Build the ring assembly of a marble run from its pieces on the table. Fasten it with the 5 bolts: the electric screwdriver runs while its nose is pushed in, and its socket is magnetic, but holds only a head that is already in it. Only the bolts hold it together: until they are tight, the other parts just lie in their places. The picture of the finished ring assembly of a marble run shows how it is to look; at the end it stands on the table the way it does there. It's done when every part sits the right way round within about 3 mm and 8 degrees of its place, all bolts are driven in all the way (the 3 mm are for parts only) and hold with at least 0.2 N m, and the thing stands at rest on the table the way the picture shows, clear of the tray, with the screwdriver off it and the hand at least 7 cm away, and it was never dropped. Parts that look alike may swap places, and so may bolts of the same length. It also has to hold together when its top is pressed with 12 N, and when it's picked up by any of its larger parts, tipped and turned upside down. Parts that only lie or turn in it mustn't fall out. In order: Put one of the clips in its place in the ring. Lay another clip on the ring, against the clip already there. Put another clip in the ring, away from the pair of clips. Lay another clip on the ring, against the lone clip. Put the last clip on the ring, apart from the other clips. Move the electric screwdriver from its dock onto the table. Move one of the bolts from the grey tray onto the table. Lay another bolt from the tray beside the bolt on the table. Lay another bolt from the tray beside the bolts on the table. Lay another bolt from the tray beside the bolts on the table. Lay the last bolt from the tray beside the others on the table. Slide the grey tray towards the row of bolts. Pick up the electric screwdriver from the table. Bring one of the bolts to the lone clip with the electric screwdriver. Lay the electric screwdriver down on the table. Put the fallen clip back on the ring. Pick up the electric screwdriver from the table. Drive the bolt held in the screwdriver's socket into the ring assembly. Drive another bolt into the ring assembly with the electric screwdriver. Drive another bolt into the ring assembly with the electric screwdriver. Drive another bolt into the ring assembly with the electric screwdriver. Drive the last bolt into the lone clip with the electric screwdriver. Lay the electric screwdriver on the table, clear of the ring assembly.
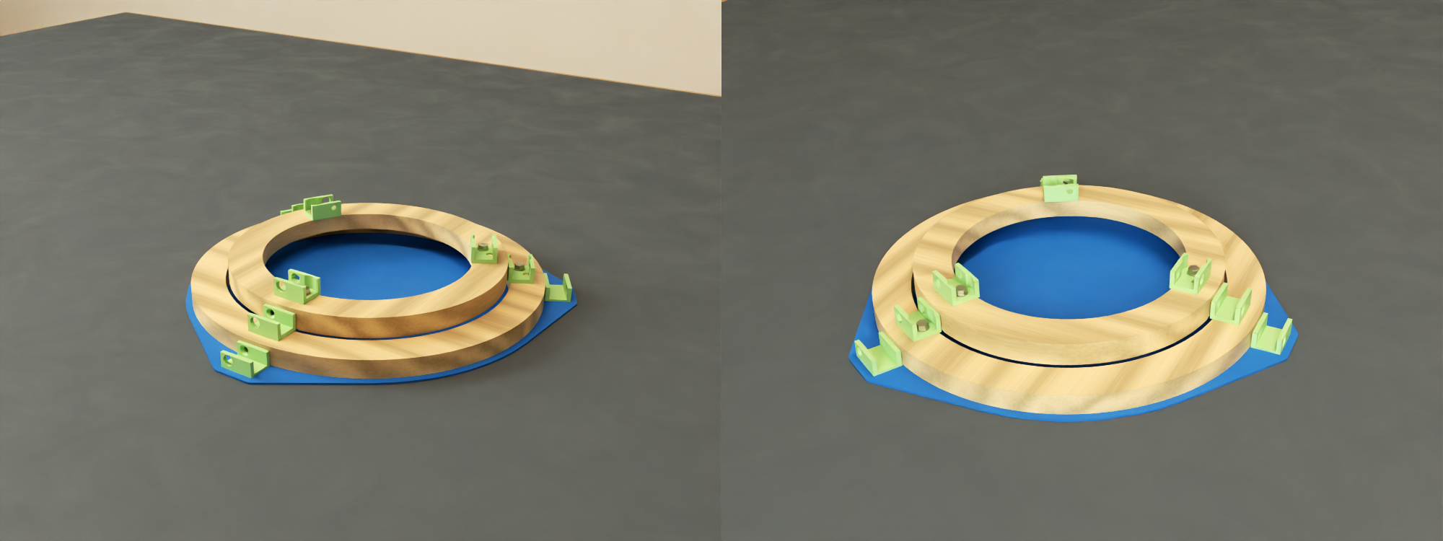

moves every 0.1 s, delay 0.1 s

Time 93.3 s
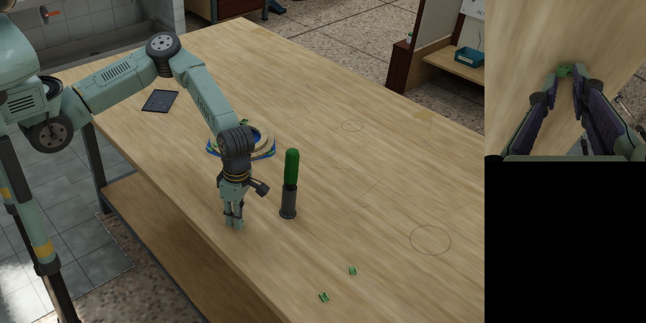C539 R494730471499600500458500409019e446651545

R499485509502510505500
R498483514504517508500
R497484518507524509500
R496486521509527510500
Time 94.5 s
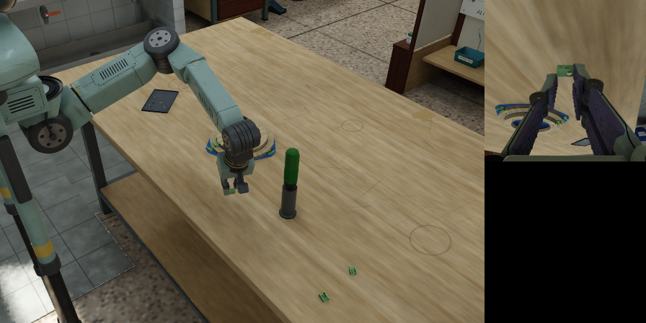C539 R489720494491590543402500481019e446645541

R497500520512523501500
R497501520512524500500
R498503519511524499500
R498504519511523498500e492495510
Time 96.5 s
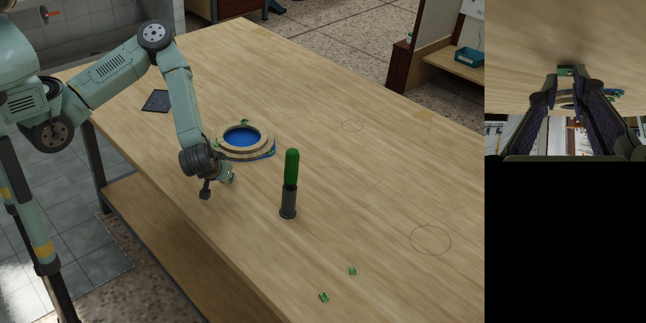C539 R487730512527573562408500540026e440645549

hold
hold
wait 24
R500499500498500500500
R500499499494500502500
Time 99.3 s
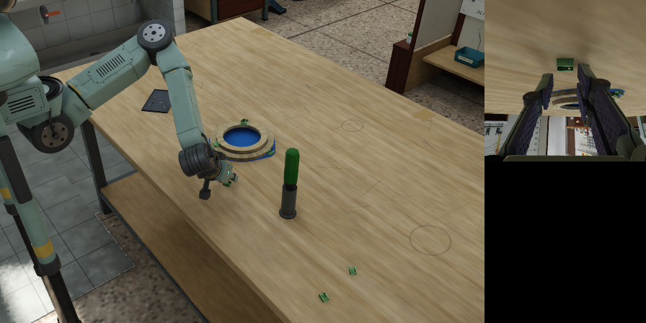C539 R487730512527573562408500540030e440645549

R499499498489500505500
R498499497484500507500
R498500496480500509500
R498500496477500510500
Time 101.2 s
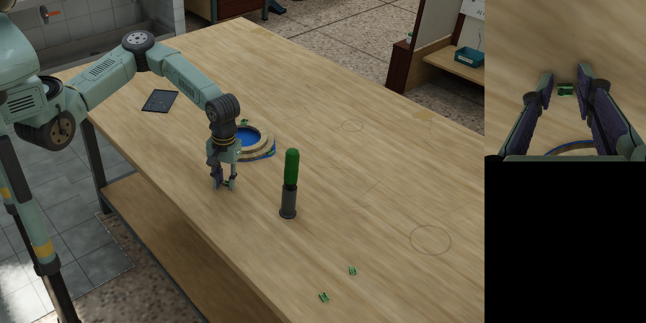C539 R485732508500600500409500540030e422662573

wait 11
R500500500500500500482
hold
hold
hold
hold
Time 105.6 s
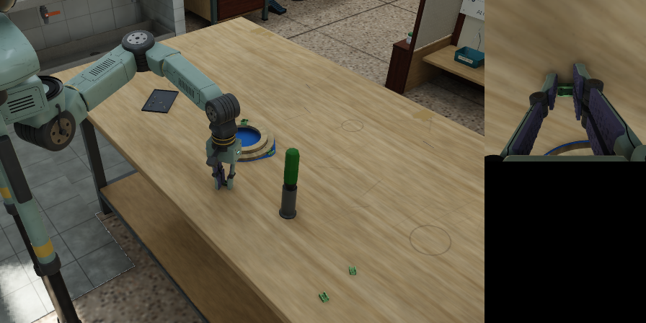C539 R485732508500600500409500540019e422662573

R500494502
R503488506500495500500
R508482512500490500500
R515479521500482500500
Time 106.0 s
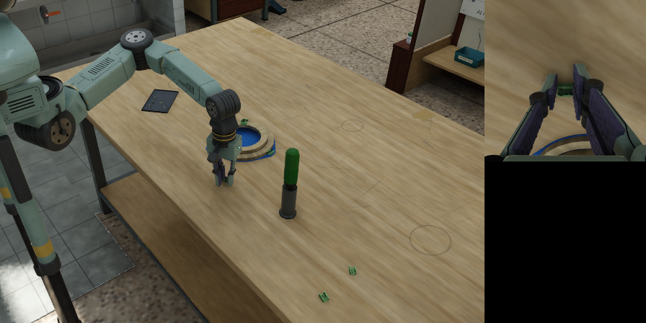C539 R486728511500600500406500534019e421660574

R522478530500474500500
R526483535500468500500
R526489536500466500500
R527494537501465500500
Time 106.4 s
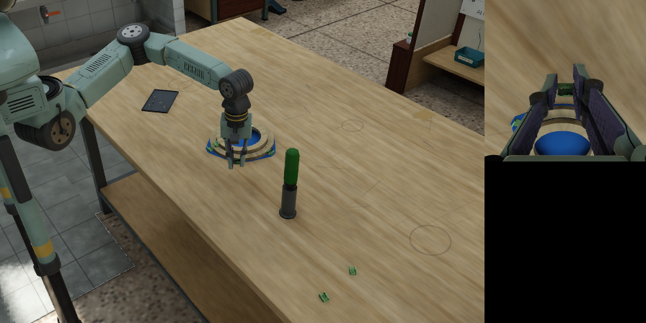C539 R496721524500600499400500493019e420656573

R528497538501464500500
R530500539501464499500
R529502538501465499500
R528503536500466499500
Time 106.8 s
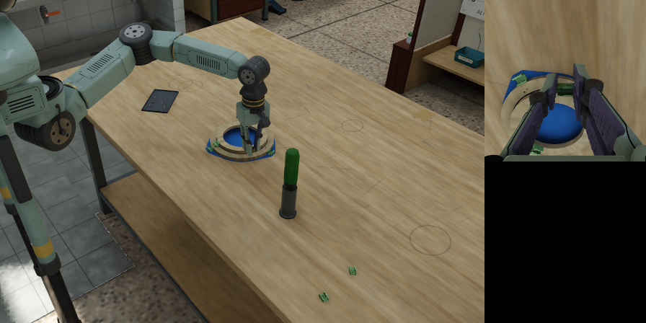C539 R508720539499600500416499446019e423656571

R526504533500469499500
R519505525501477499500
R513505517501484500500
R506503508501492500500
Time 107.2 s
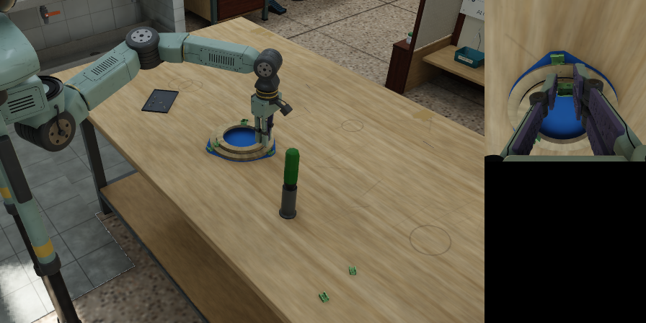C539 R516722550499600500440499420019e427658568

R502501502
hold
R500500500
hold
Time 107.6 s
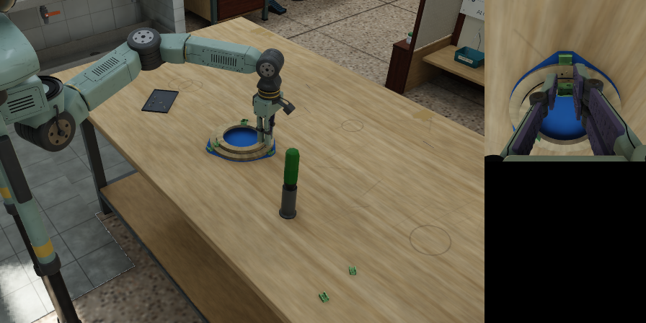C539 R516722551499600500442500419019e428658568

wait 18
R502501499
R503503498
R504506496
R505509496
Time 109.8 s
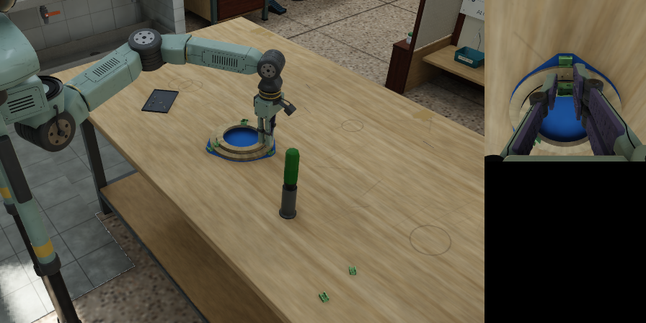C539 R517724550499600500442500419019e429659568

R504510497
R503509498
R501507499500500499500
R500504500
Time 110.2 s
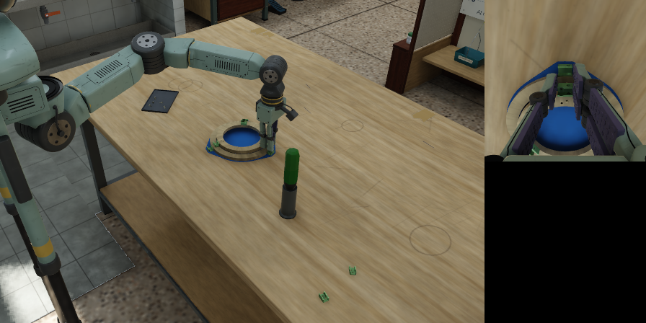C539 R519727549500600500442500419019e430661567

R499503501
R499501501
hold
hold
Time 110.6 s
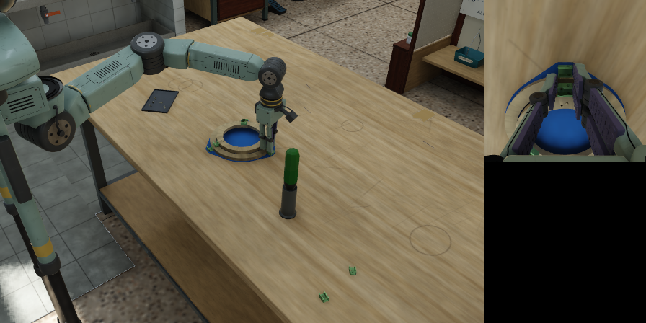C539 R518728550500600500442500419019e430661568

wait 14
R500501500
R499502500
R499504501
R499504501
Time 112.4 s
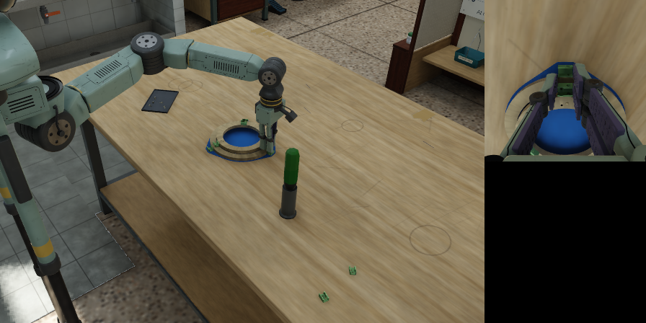C539 R518728550500600500442500419019e429661568

R499503501
hold
hold
hold
hold
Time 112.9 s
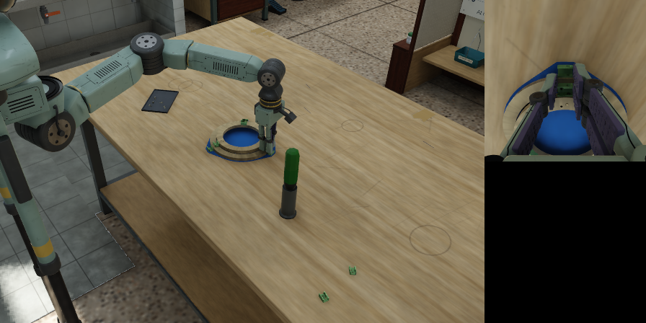C539 R518729550500600500442500419019e429662568

hold
R500501500500500500506
hold
R500502501500500500509
hold
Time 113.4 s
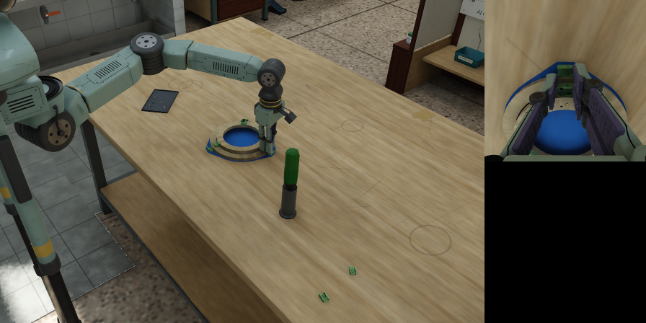C539 R518729550500600500442500419020e429662568

hold
hold
R500502501500500500515
R500502501500500500507
hold
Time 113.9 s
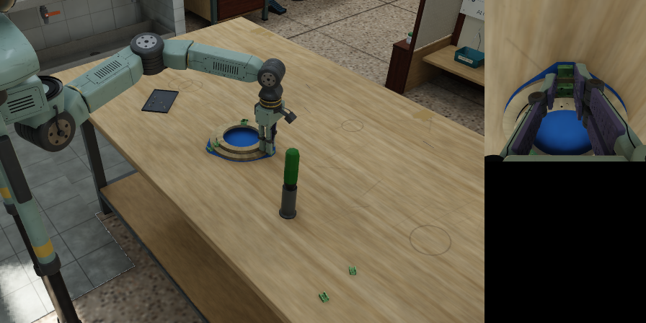C539 R518730550500600500442500419029e429662568

hold
hold
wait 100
R500498500
R500494500
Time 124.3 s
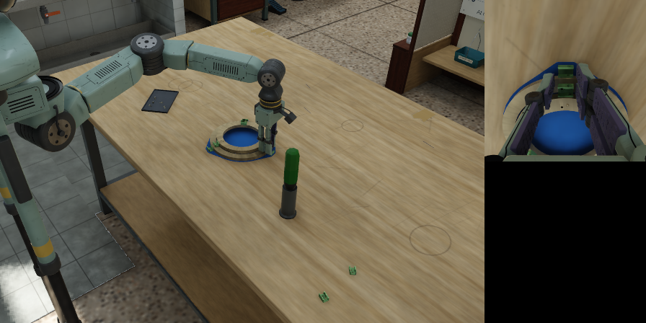C539 R518730550500600500442500419027e429662568

R500488499
R499482499
R500476499
R500474500
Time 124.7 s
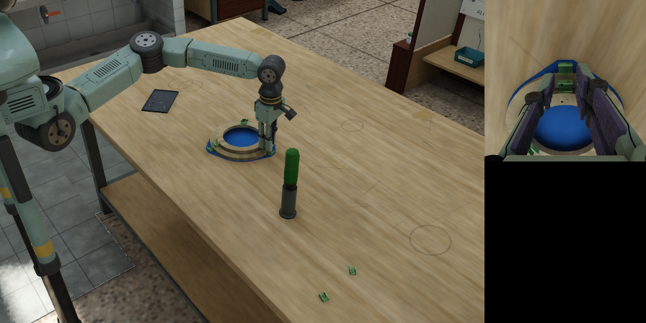C539 R518724550500600500442500419027e429659568

R501475500
R500478500
R500484500
R500489500
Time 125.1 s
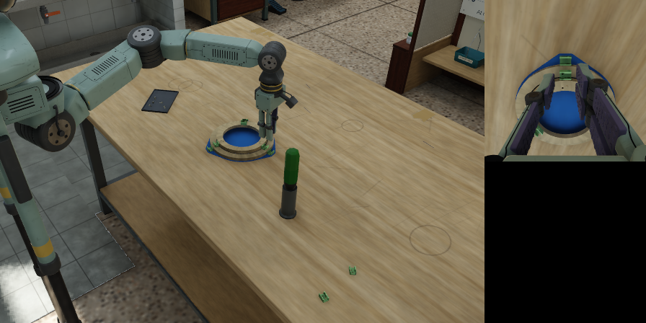C539 R518714550500600500442500419027e429654566

hold
hold
R500500500
hold
hold
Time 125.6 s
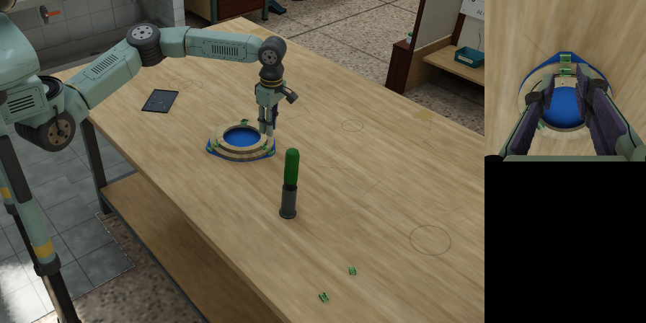C539 R518712550500600500442500419027e429654566

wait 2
B500497500
B499491500
B498484500
B498477500
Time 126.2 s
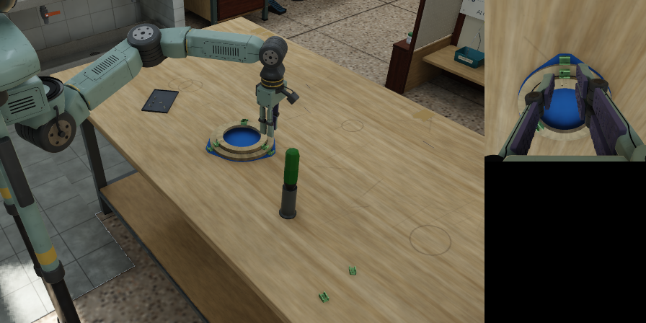C539 R520712547500600500442500419027e430654563

B497471501
B497465501
B496461501
B496458500
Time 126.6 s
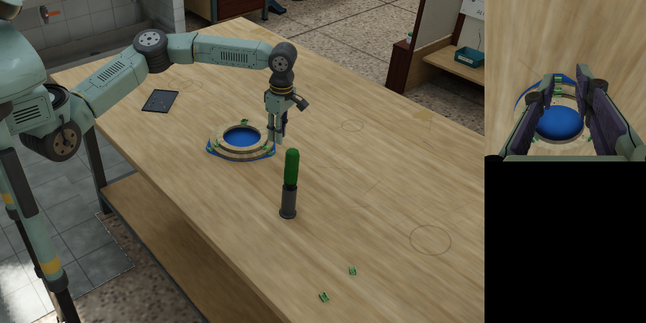C539 R527712536500600500442500419027e437654552

B496458501
B496458501
B496459501
B496461500
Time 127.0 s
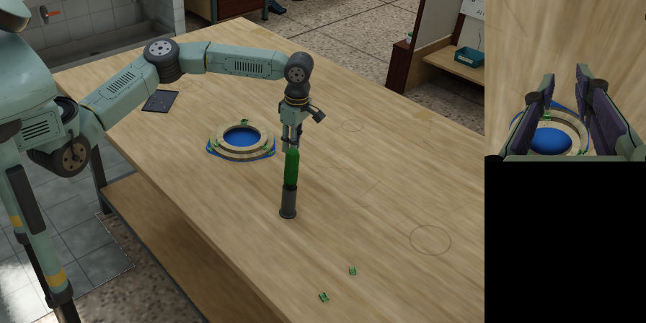C539 R536712522500600500442500418027e447654538

B496464500
B497468500
B497473501
B498480501
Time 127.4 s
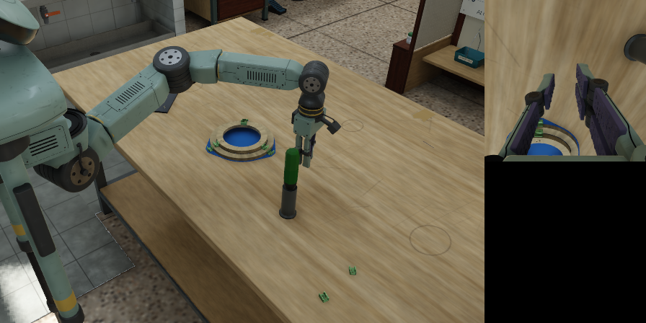C539 R544712511500600500442500418027e454654526

B499488500
B500495500
hold
hold
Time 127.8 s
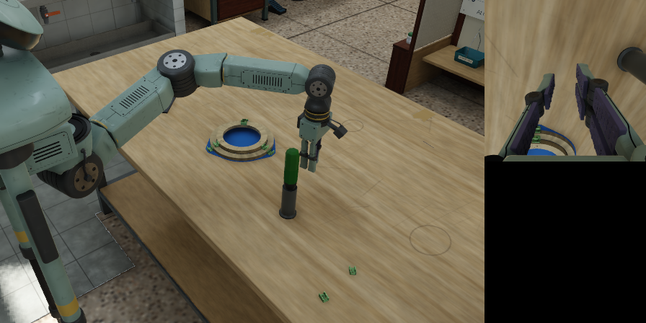C539 R545713508500600500442500418027e456654524

hold
hold
hold
hold
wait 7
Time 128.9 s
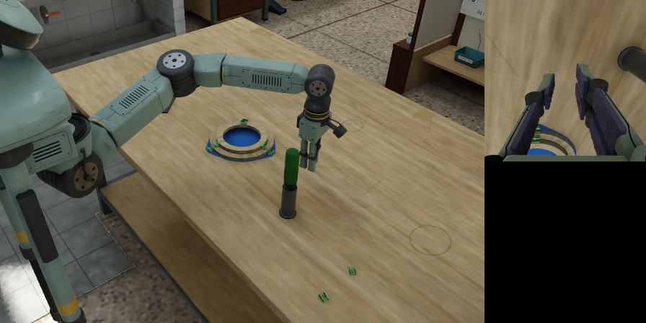C539 R545712508500600500442500418027e456654524

R500500499
R501500493
R503500486
R505502474
R507505465500500500504
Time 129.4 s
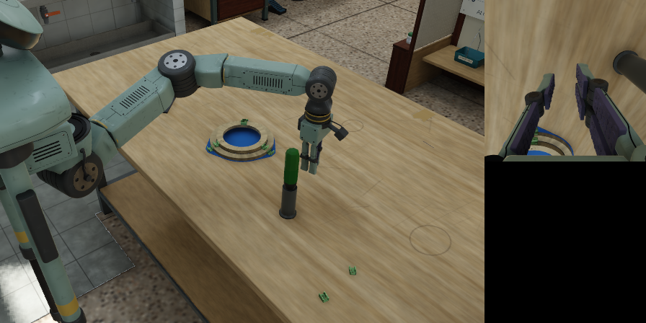C539 R546713503500600500442500418027e458654522

R509506458
R509505455
R507504451500500500496
R505504449
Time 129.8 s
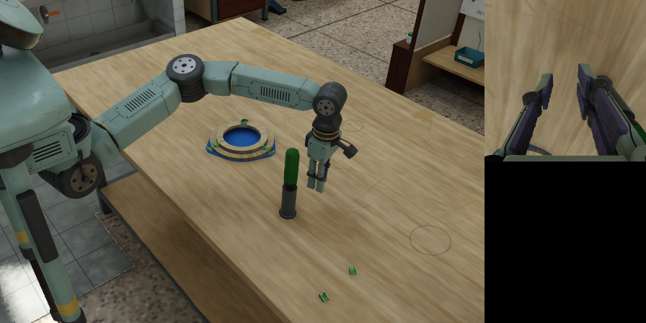C539 R549715484500600500442500418030e464654516

R505503450
R507503451
R509503451
R510503451
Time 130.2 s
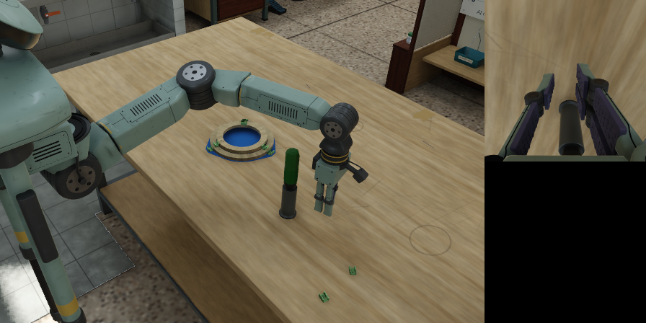C539 R552716464500600500442500418028e472655506

R509503451
R508503453500500500505
R508503454
R507503459
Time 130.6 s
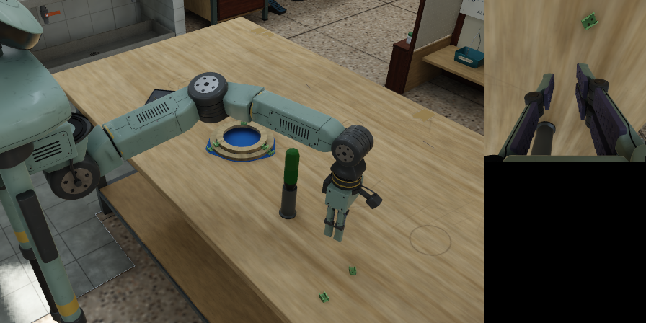C539 R556717445499600501442500418033e480656493

R504503470500500500496
R502503482
R501501492
hold
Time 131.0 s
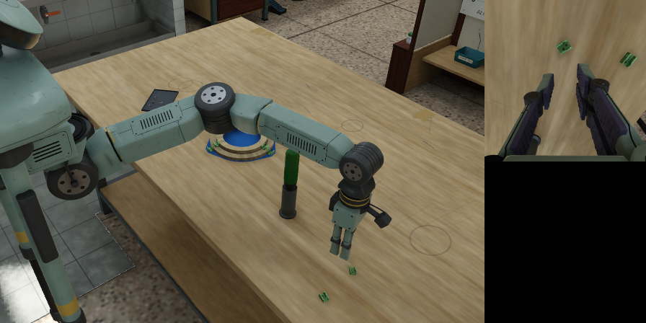C539 R557718436499600501442500418029e483657487

hold
hold
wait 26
R501502500500498500500
R503505499500494500500
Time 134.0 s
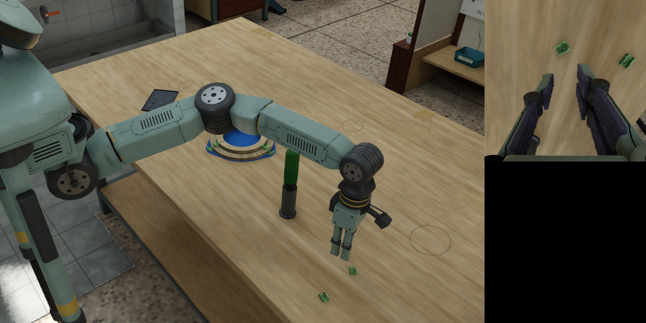C539 R557718436499600501443500418029e483657487

R506509497500488499500
R510514494500479499500
R512518493500473500500
R512522493500471500500
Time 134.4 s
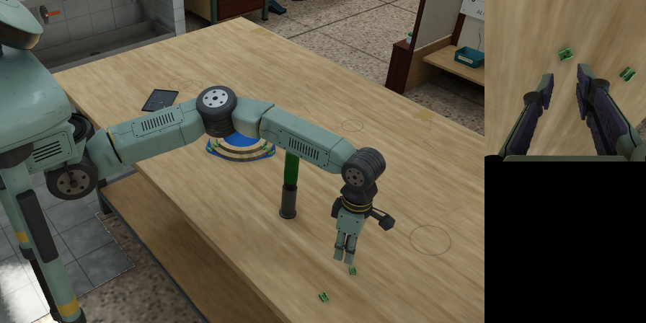C539 R560723434500600500461500408029e485660483

R510522494500474500500
R507518496500482499500
R504514498500490499500
R501509500
